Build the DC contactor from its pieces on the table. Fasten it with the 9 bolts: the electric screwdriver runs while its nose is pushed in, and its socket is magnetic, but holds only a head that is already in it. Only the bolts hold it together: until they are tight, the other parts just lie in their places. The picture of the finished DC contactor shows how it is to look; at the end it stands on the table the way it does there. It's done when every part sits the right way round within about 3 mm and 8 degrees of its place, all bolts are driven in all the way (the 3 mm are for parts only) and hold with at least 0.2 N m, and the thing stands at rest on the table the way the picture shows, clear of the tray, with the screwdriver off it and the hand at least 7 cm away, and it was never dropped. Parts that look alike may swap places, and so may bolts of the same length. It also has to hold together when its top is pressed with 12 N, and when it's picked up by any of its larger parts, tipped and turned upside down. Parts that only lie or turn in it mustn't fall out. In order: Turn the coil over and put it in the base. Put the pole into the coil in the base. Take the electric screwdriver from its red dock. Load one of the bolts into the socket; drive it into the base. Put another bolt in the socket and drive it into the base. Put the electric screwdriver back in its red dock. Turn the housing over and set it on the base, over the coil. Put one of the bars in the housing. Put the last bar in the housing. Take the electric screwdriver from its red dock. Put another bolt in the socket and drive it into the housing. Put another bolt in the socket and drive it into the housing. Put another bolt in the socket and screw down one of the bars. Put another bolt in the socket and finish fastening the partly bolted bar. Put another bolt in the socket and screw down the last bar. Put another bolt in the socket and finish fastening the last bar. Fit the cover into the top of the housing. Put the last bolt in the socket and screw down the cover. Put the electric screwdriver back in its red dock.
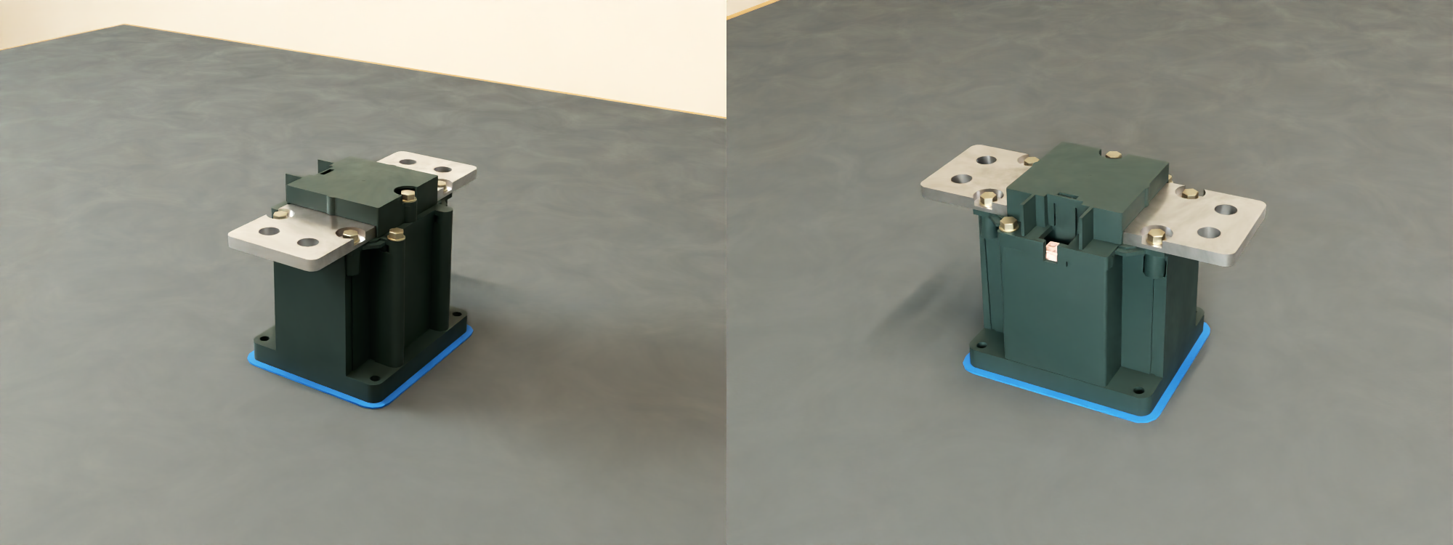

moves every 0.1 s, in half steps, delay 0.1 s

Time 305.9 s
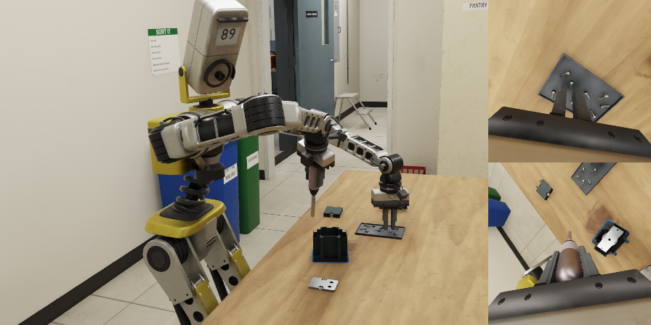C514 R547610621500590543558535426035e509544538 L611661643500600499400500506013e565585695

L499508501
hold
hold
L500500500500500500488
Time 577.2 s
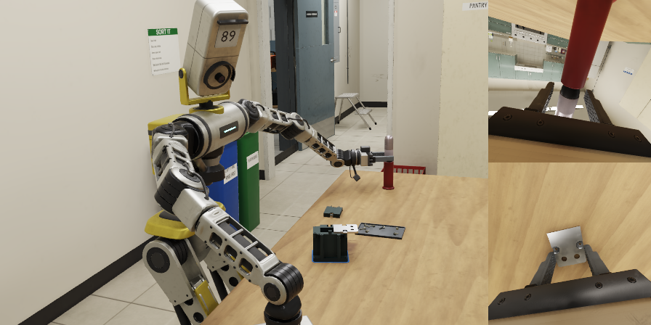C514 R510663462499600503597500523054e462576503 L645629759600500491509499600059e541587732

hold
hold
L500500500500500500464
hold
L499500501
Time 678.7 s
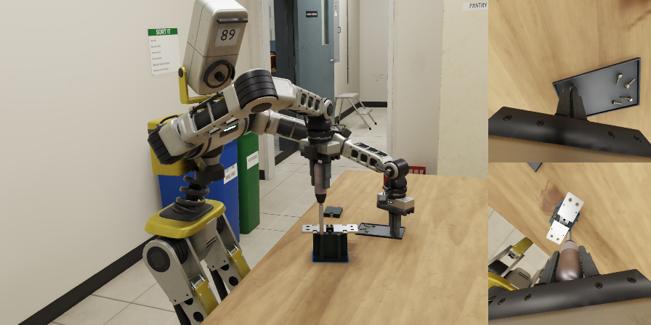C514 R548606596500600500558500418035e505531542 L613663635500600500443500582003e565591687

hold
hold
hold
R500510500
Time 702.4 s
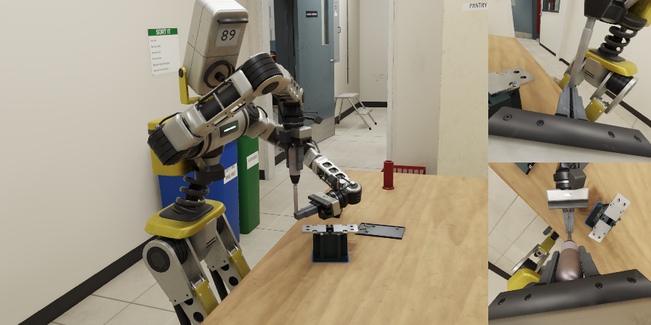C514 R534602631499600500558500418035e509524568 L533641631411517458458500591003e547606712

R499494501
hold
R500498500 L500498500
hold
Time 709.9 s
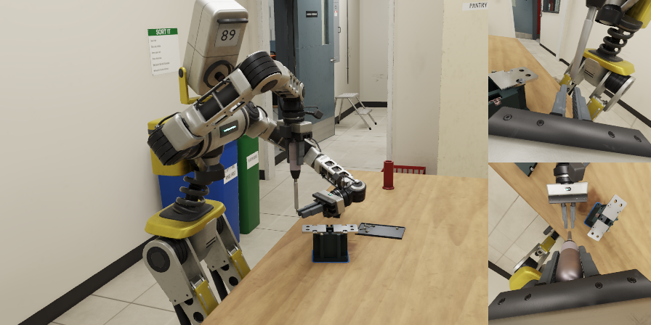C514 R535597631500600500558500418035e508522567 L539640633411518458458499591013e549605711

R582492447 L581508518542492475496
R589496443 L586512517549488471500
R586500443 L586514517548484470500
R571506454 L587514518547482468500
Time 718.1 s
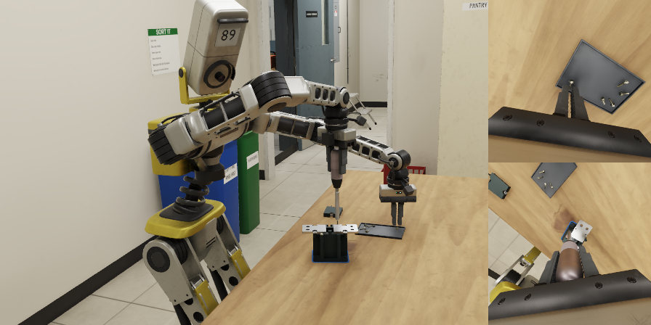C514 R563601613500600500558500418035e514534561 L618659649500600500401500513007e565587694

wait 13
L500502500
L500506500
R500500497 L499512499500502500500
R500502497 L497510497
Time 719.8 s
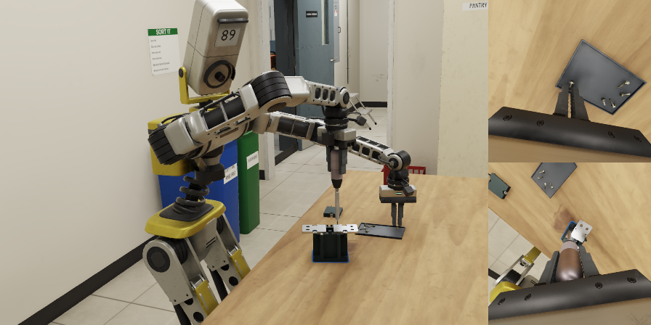C514 R563601613500600500558500418035e514534561 L618660649500600500401500513007e565587694

L497506494
R499500501 L499502493
R499500501 L499502493
R500502500 L500500492
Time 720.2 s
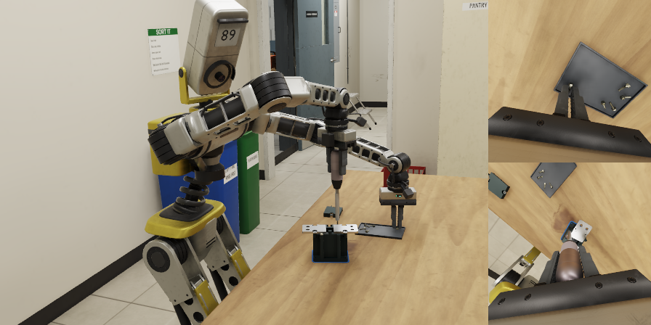C514 R562602613500600500558500418035e514534561 L618661648500600500401500514007e565588693

L499500490
L499498490
L499498493
L499500496
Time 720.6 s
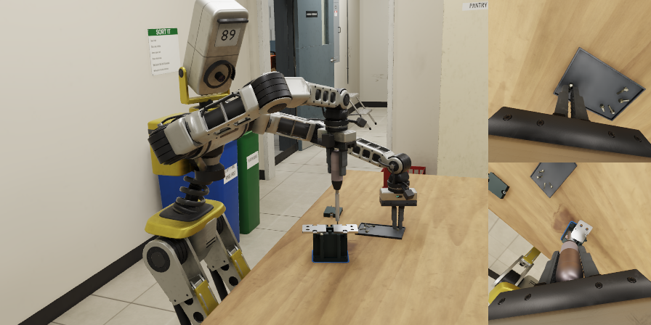C514 R563602613500600500558500418035e514534561 L618661646500600500401500514007e565588691

hold
hold
hold
hold
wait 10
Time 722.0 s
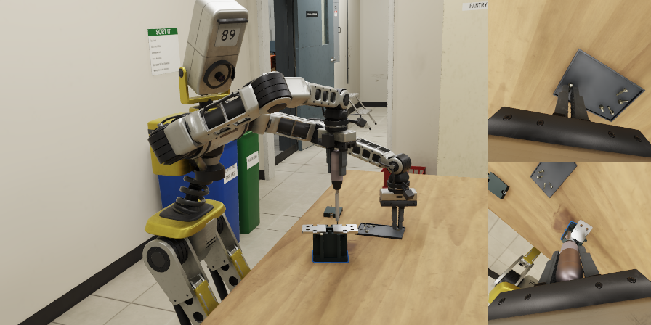C514 R563602613500600500558500418035e514534561 L618661645500600500401500514007e565588691

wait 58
R500502500 L500500503500502500500
R500508500 L501502504
R500512500 L501506504500502500500
R500512500 L500508500
R500510500
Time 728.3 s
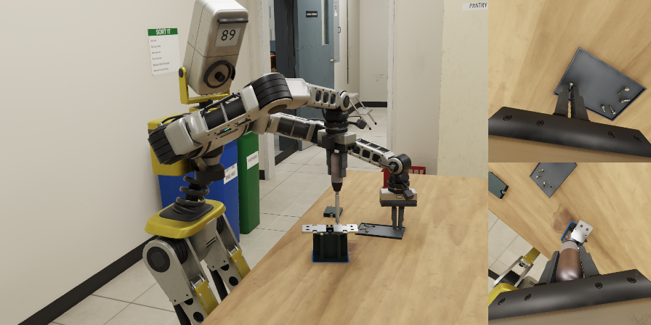C514 R563604613500600500558500418035e515535561 L618662646500600500401500515007e565589691

R500512500 L500502500
R500512500
hold
L500502500500500500493
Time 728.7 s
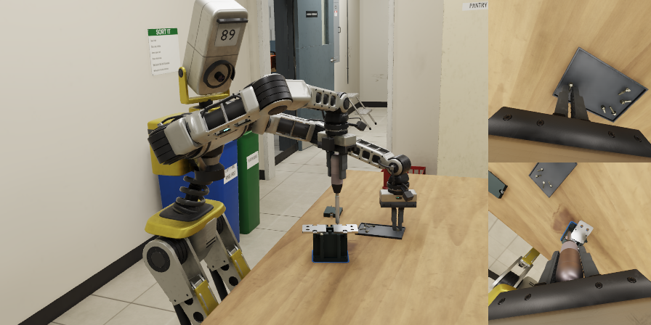C514 R563605613500600500558500418035e515536561 L618663646500600500401500515007e565589691

hold
L500500500
R500508500
hold
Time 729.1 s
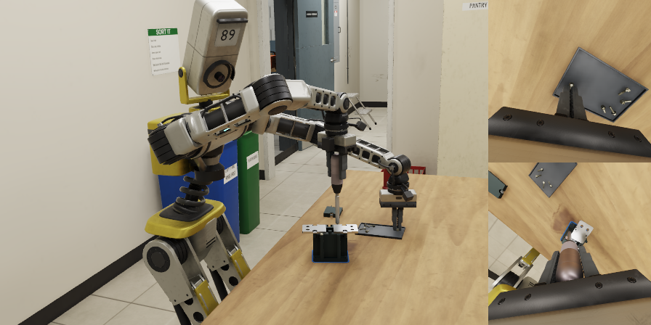C514 R563605613500600500558500418035e515536561 L618663646500600500401500515003e565589691

hold
hold
R500508500
hold
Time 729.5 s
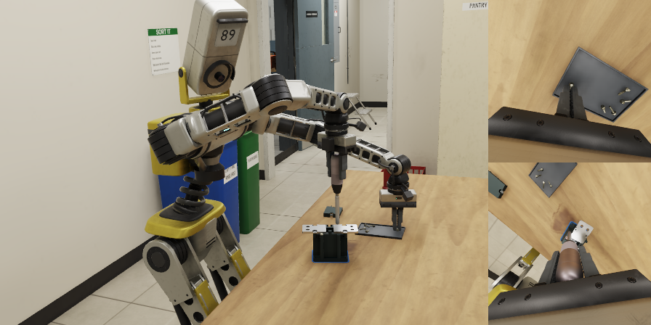C514 R563605613500600500558500418035e515536561 L618663646500600500401500515003e565589691

hold
R500508500
hold
R500508500
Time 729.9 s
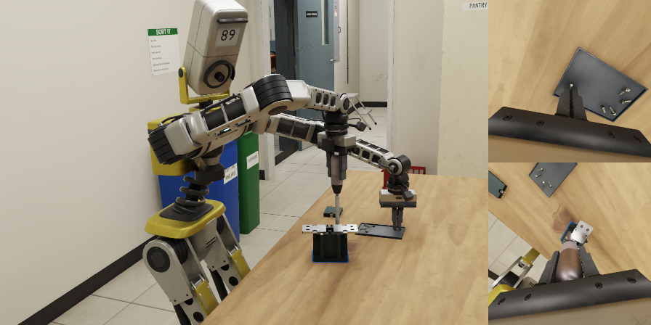C514 R563605613500600500558500418035e515536561 L618663646500600500401500515003e565589691

R500508500
R500510500
hold
Re500498503
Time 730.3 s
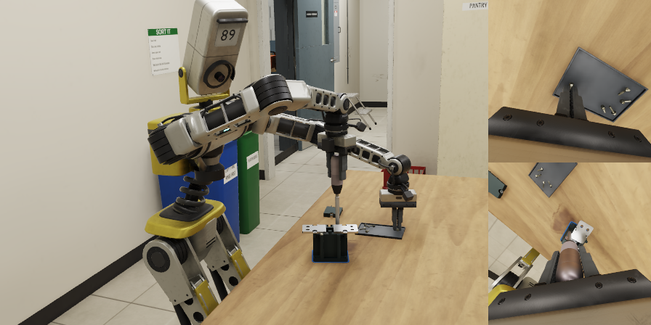C514 R563606613500600500558500418035e515536561 L618663646500600500401500515003e565589691

hold
R500508500
R500510500
hold
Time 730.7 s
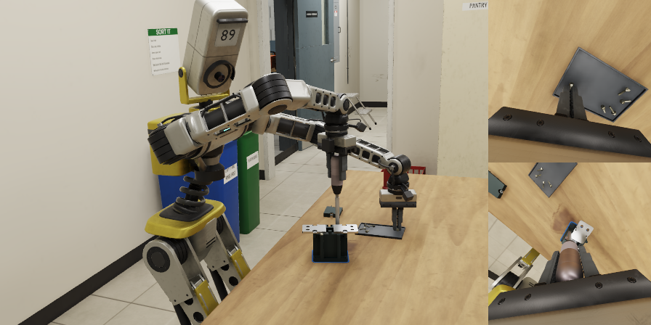C514 R563606613500600500558500418035e515535561 L618663646500600500401500515003e565589691

hold
hold
R500510500
hold
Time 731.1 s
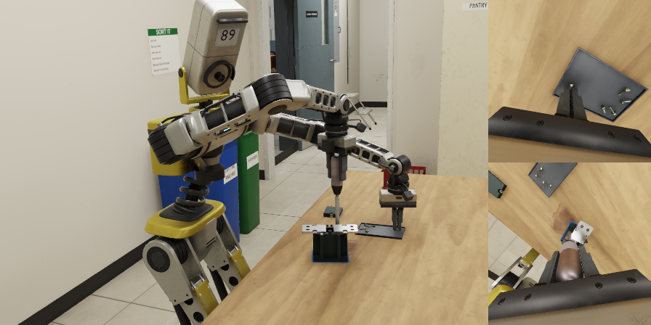C514 R563606613500600500558500418035e515535561 L618663646500600500401500515003e565589691

hold
hold
R500510500
hold
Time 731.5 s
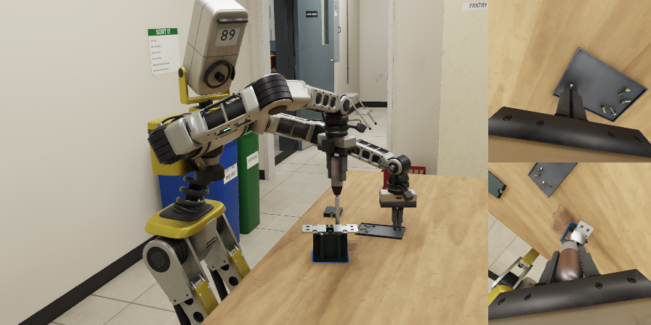C514 R563606613500600500558500418035e515536561 L618663646500600500401500515003e565589691

hold
hold
hold
hold
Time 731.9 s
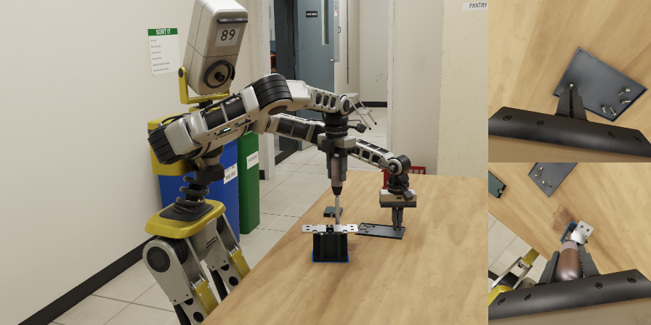C514 R563607613500600500558500419035e515536561 L618663646500600500401500515003e565589691

hold
hold
hold
hold
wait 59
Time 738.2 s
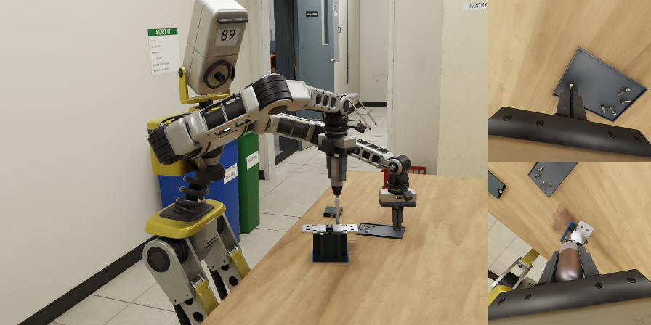C514 R563607613500600500558500418035e515536561 L618663646500600500401500515003e565589691

hold
hold
hold
hold
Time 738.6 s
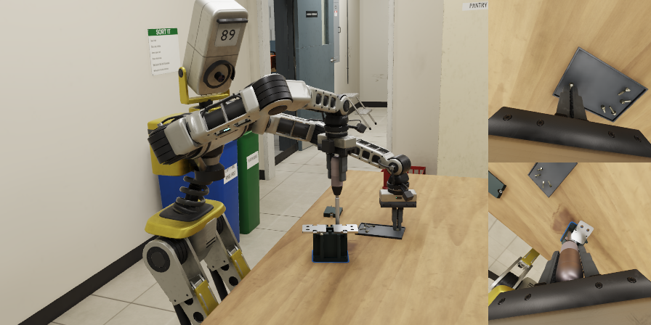C514 R563607613500600500558500418035e515536561 L618663646500600500401500515003e565589691

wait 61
R500506500 L501498499
R500496500 L500488500
R499484499 L496474498499502501500
R496472501 L479460498495506507500
R491458505 L455452492492510515500
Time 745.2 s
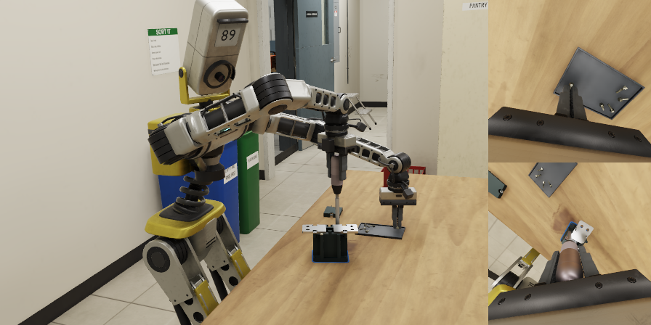C514 R563606613500600500558500419035e515535561 L618660646500600500401500516003e565588692

R481464515 L431456490485520528500
R471478518 L414468486477530537500
R466486523 L406476486473532541500
R463486525 L404478484470532541500
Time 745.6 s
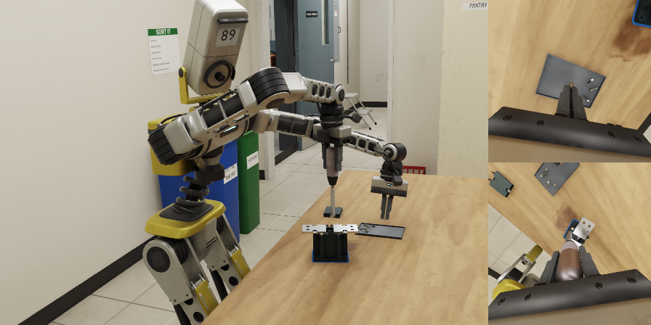C514 R559599615500600500558500418035e513531561 L604651644482598490406486530003e564586699

R458486528 L404480484468532540500
R453486532 L403480483466532539500
R452490530 L403482483461528538500e486516521
R455490530 L403484483460526536500
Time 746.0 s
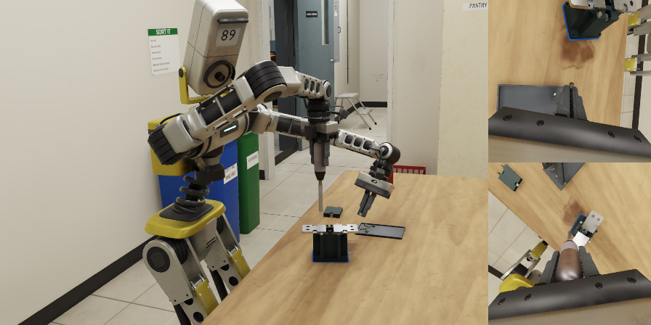C514 R550596621500600500558500418035e511527562 L584646640452585477423471556003e561589704

R456492529e490480512 L404486484459524535500
R458494528 L404486484456522535500
R462496524 L406486486455520533500
R469498520 L409486486453518532500
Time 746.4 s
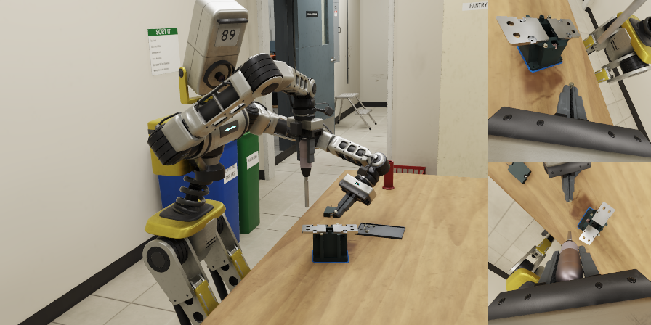C514 R540595627500600500558500418035e509523565 L564643636428560466442475577003e557594708

R474500516 L409488486453514532500
R480502513 L411490486453512529500
R487504509 L421494485462508524500
R491506505 L436498486474504516500
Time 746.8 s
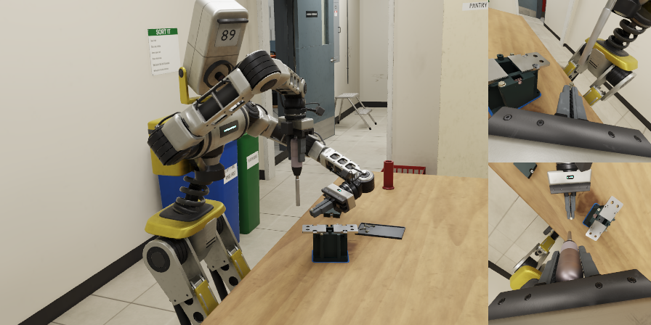C514 R535595631500600500558500418035e508522567 L544640633413529459455492589003e551601711

R496506501 L457502491487502509500
R500506500 L473502495
R500502500 L487502498
L497500500
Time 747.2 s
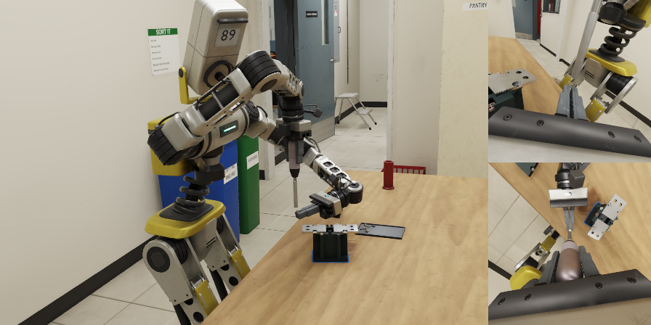C514 R534597631500600500558500418035e508522567 L534640631411516458457500591003e548606712

hold
hold
L500500500
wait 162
R500500500
R500504500
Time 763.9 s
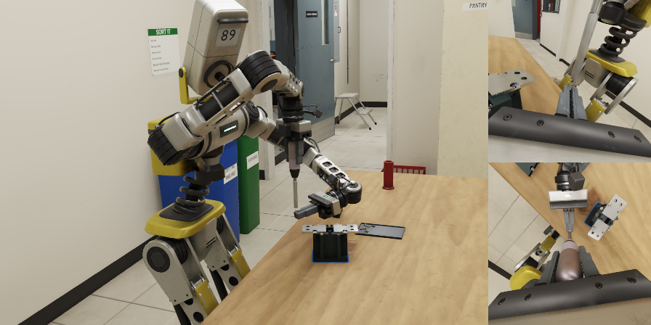C514 R533597631500600500558500418035e508522567 L533640631411517458458500591003e548605712

R501508499
R501508499
R500508500
R497508500
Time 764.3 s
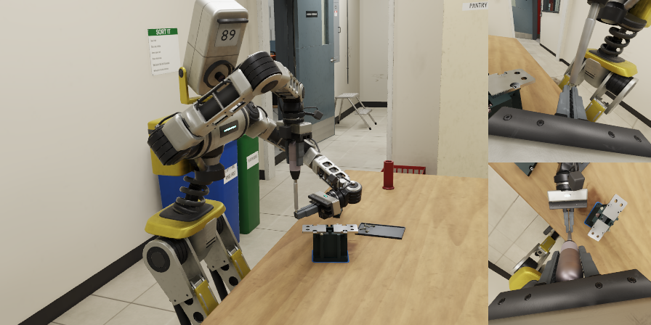C514 R534599631500600500558500418035e509523567 L533640631411517458457500591003e548605712

R499508499
R500508500
R500510500
R500512500
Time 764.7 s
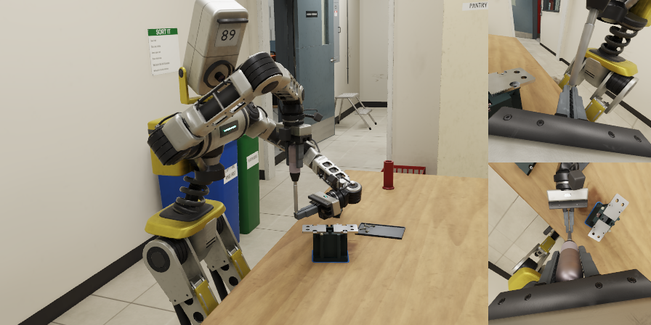C514 R534600631500600500558500418035e509523567 L533641631411517458457500590003e548605712

R500512500
R500510500
R500508500
hold
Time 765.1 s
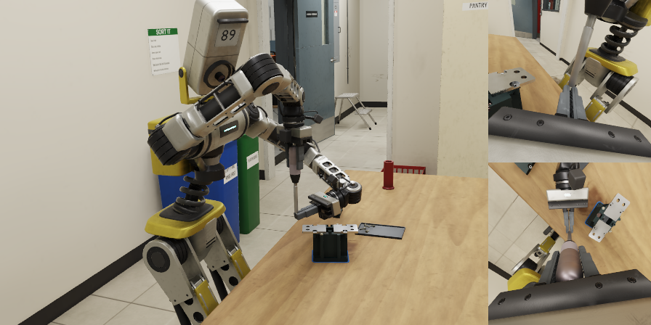C514 R534601631499600500558500418035e509524567 L533641631411517458458500591003e548605712

hold
hold
hold
R500498500
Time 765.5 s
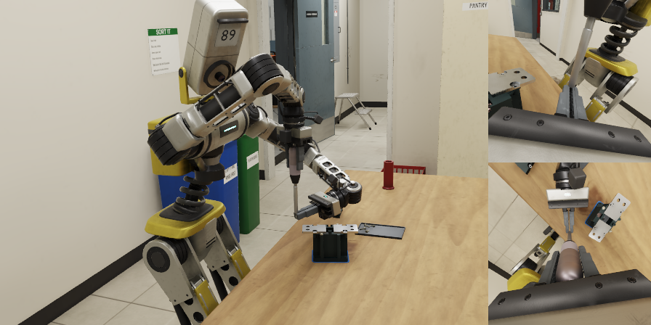C514 R534602631499600500558500418035e510524567 L533641631411517458458500591004e548605712

R500494500
R500496500
hold
hold
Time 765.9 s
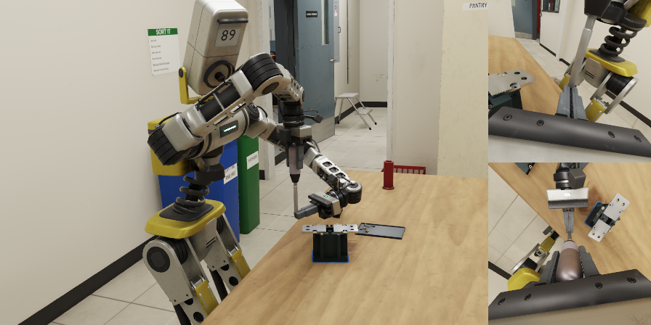C514 R534601631499600500558500418035e509524567 L533640631411517458458500591003e548605712

hold
hold
hold
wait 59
L500500500500500500514
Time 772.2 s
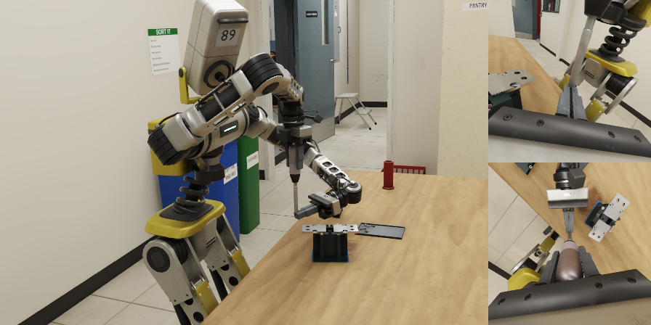C514 R534601631499600500558500418035e509524567 L533640631411517458458500591003e548605712

L500500500500500500510
hold
R499490499 L508500503
R499478499 L519498509
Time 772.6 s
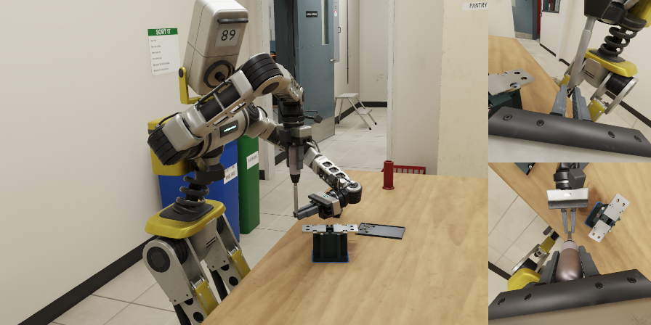C514 R534601631500600500558500418035e509524567 L533640631411517458458500591013e548605712

R508472490 L535496514510498499500
R522474477 L544498519523496498500
R543480455 L546502518538492498500
R561486436 L539506513550488498500
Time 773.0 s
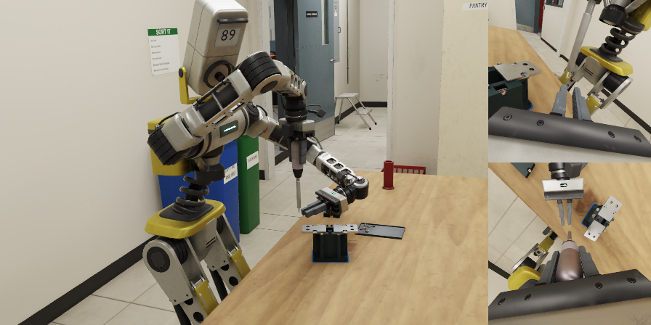C514 R537596628500600500558500418035e508523565 L541640634412522458456490589013e549603712

R571490424e499514460 L532508511557484497500
R576492420 L529510508558482496496
R574496421 L531510510557478497500
R571502424 L531508510555476495500
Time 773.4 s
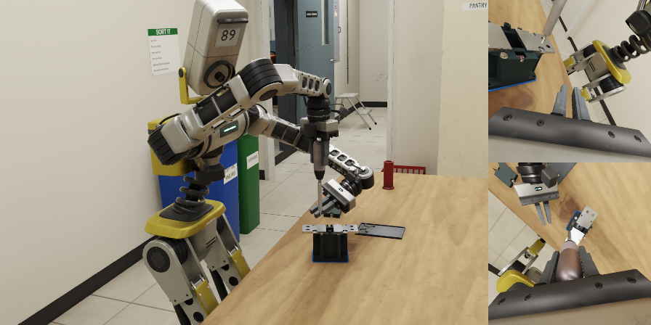C514 R552594612499600500558500418035e508526557 L548642637417541461445457572007e552598713

R562506435 L529508508554474494500e513468505
R551510446 L529510508554472494500
R533516468 L531510510551470494500
R515522487 L532508511550466492500
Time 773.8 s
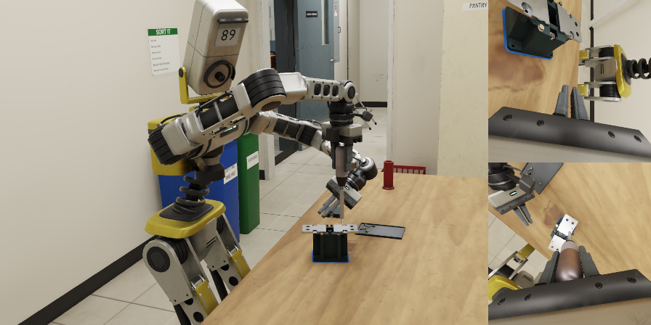C514 R565596599499600500558500418035e510532552 L555644639427559465432437537007e555592714

R503520497 L532508511547464492500
R500514500 L532510511547464492500
R500506500 L531510510546462491500
L532508509544458489500
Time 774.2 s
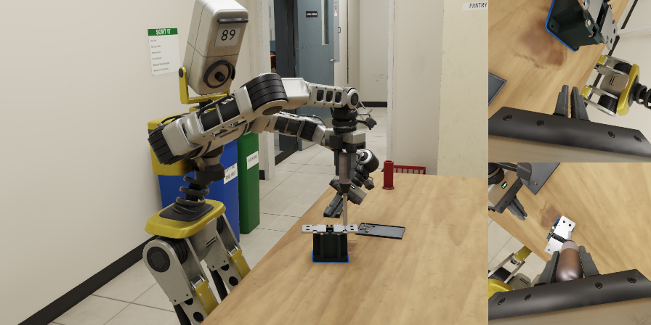C514 R566600598500600500558500418035e511534552 L562646641439574471424435495007e556588715

L532510509542456489500
L534510510539456489500
L534508510536454486500
L532508511535454485500
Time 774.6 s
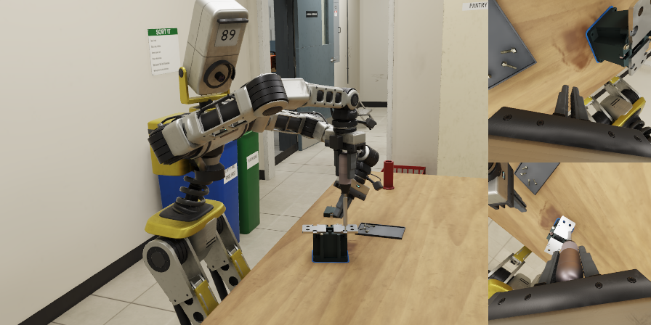C514 R566601598500600500558500418035e511534552 L569648643454586478428449453007e557584715

L532508511533452486500
L532510509532450484500
L532510509528450483500
L534510510526448481500
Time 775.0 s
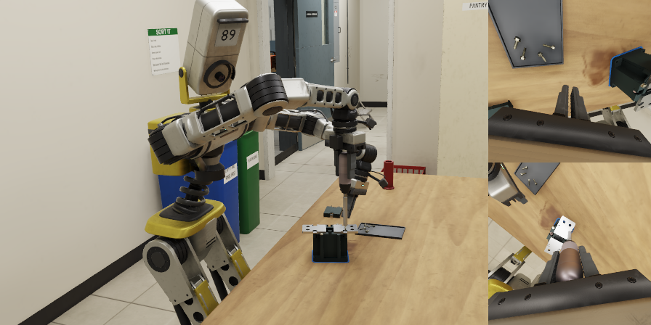C514 R566600598500600500558500418035e511534552 L576650646471595486447472420007e558582715

L534510510524446481500
L532512509521448478500
L534514510518448478500
L534516510515448478500e505496493
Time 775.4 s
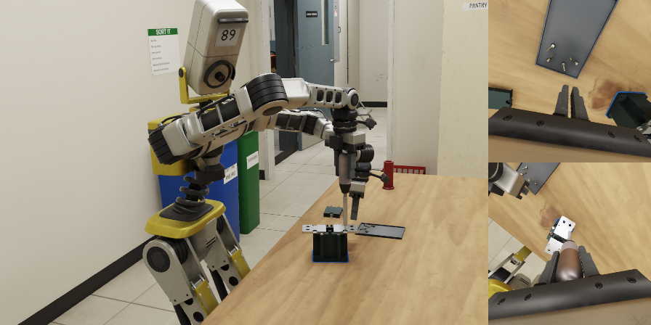C514 R566600598500600500558500418035e511534552 L583652648489599495479492402007e558582714

L528522510511460482500
L518526505506476489500
L508526503
L504520502501498499500
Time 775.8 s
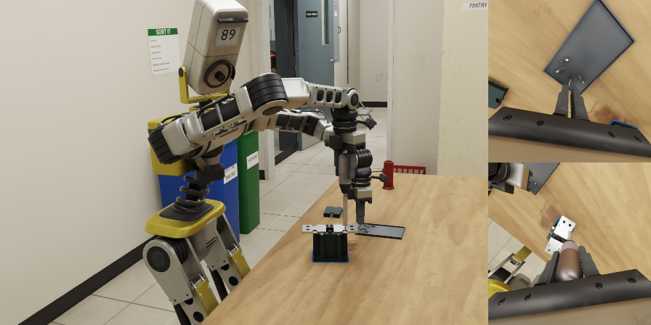C514 R566600598500600500558500418035e511534552 L588657649500600500504500400007e559582712

L501512501
hold
hold
L500500500
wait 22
